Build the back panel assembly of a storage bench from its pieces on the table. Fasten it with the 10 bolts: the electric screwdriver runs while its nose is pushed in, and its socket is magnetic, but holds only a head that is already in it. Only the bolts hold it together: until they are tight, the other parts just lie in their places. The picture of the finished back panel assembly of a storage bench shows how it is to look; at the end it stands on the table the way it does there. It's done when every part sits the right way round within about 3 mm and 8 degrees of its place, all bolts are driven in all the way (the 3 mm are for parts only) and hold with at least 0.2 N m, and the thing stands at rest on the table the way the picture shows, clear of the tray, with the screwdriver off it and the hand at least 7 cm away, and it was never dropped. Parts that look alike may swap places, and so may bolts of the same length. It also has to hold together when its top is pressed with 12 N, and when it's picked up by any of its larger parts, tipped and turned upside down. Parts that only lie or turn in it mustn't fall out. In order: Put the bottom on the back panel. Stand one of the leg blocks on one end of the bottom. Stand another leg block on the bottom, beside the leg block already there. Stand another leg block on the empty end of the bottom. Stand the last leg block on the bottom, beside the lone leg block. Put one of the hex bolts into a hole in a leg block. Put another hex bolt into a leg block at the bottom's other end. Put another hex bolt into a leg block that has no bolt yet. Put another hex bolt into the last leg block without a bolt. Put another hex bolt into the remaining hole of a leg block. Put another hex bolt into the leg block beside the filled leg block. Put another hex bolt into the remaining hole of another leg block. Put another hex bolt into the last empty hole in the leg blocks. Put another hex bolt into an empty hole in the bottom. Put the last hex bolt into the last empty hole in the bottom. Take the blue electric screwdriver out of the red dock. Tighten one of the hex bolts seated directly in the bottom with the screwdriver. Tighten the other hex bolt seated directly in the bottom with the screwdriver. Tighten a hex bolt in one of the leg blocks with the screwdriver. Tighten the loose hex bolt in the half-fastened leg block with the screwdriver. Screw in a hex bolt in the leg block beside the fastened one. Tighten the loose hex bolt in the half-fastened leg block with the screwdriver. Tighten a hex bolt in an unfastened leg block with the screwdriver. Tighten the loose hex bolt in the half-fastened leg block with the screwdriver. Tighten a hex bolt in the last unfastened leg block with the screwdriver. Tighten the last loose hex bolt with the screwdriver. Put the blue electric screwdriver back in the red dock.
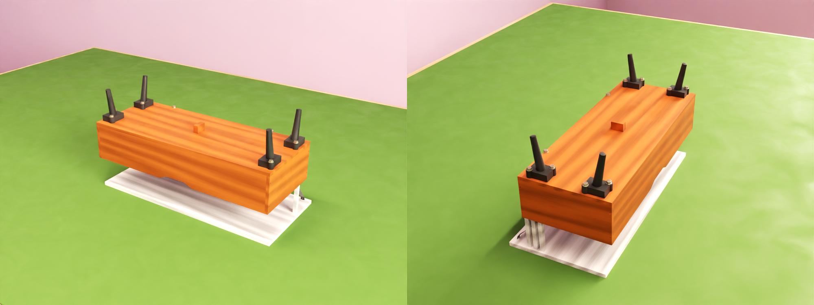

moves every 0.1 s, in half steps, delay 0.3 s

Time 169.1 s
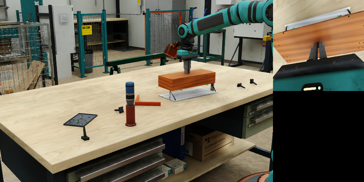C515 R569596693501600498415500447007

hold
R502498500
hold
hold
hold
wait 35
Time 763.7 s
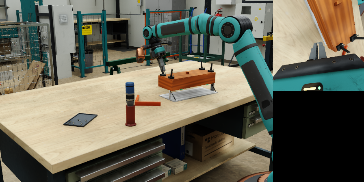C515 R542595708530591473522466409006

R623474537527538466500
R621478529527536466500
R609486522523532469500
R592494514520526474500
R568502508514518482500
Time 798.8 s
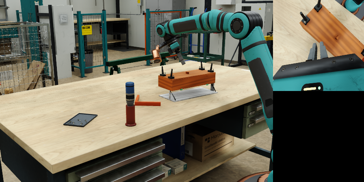C515 R562588712543587476499474403011

R387514428473466534500
R390514423473466534505
R392514422473468534500
R393514420473468534497
R394514417475470533500
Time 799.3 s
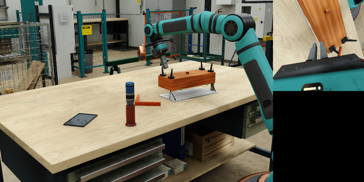C515 R535591698527590467534459416011

R396514415475470531500
R399512410475472531500
R403512409475472531500
R405510409477474531500
R408510406477474531500
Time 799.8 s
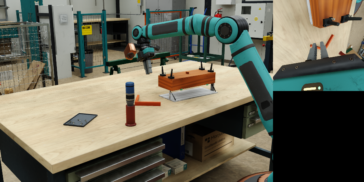C515 R511594679515588455564457437013

R410510405479476530500
R413510400479476530500
R414510398479478530500
R416510397478480528500
R420510395480480528500
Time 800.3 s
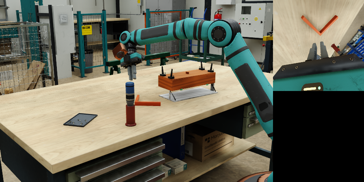C515 R489597658506582443584465459013

R423508394480482528500
R425510391480482526500
R429510390482484525500
R431514390483486523500
R435512389483488523500
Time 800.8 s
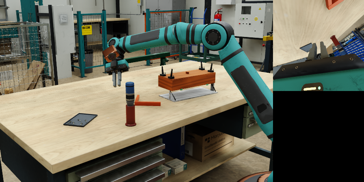C515 R470600635500573432596480478013

R437514388485488520500
R440516387486488518500
R441516383487490516500
R445518382491494513500
R448522385492496510500
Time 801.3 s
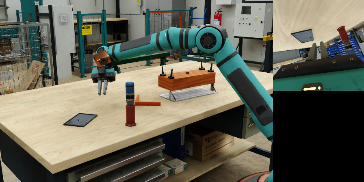C515 R455603610497564423599495491013

R455526394
R462530407
R471530427
R483530451
R491526473
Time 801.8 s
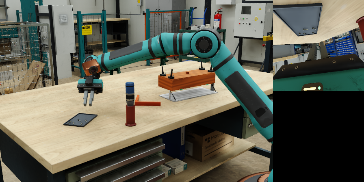C515 R442609584496559419600502496013

R498518490
R501510498
hold
hold
hold
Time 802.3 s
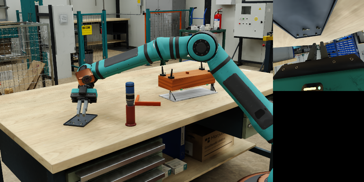C515 R439616576496558419600502496013

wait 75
R502502500
R501510498
R501520498502500500500
R502524500
R502522500
R502516501
